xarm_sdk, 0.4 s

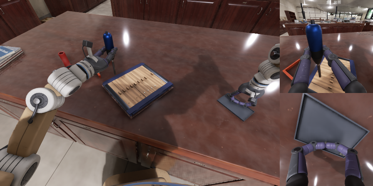R 406 -577 -3, 0 -1 -100, 67 74 0, 0, tips 0 -9 126, 0 5 126. L 574 24 265, 78 -62 -8, -61 -79 5, 24, tips 0 -7 151, 0 -48 156. Base. Head -8 50. Camera 103 -11 546, 63 -9 -77, -14 -99 0
right.set_servo_cartesian([405.7, -577.0, -3.3, -179.8, 0.3, 137.9])
right.set_gripper_position(0)
right.move_thumb(0.0, -9.2, 125.6)
right.move_index(0.0, 5.3, 126.0)
left.set_servo_cartesian([574.3, 23.9, 264.7, 147.5, -84.6, -5.6])
left.set_gripper_position(162)
left.move_thumb(0.0, -7.4, 150.6)
left.move_index(0.0, -48.0, 155.9)
base.move(0.0, 0.0, 0.0)
head.move(-8.1, 50.1)

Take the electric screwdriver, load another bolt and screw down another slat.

right.set_servo_cartesian([404.3, -577.2, -4.1, -179.7, 0.1, 138.0])
right.move_thumb(0.0, 3.8, 119.6)
right.move_index(0.0, -13.7, 114.0)
left.set_servo_cartesian([573.8, 23.2, 265.4, 148.5, -84.8, -6.5])
left.set_gripper_position(62)
left.move_thumb(1.0, -61.3, 100.1)
left.move_index(-1.0, 26.0, 138.9)
head.move(-8.0, 50.1)
